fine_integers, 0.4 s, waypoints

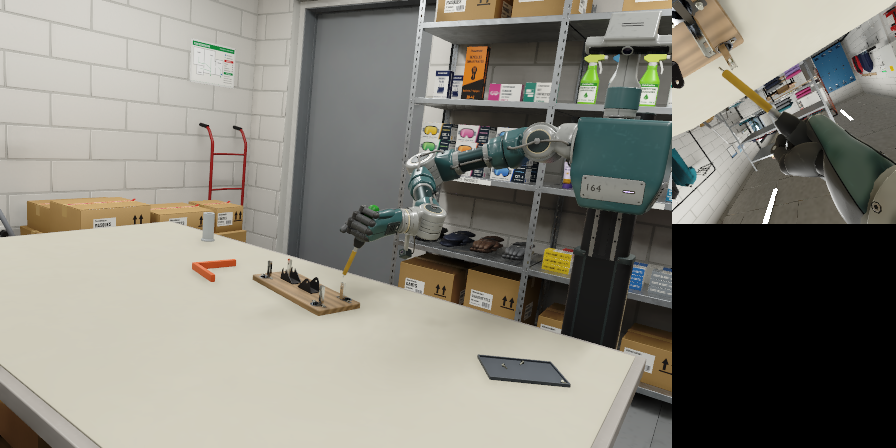R 510 -476 224, 40 -88 24, 89 31 -33, 0, tips 35 65 102, 20 39 67, 5 37 67, -10 33 63, -22 32 60. Base. Camera 1482 225 420, -79 -58 -18, -60 79 9
51045,-47565,22416,5628,13239,-12503,0,3499,6471,10215,1990,3888,6672,508,3739,6707,-978,3339,6262,-2150,3181,6015,0,0,0

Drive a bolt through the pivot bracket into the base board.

49105,-61809,21950,8956,12990,-14276,36,3392,6474,10186,2105,4615,5699,462,4516,6068,-966,4138,5450,-2156,3955,4930,1,0,-2
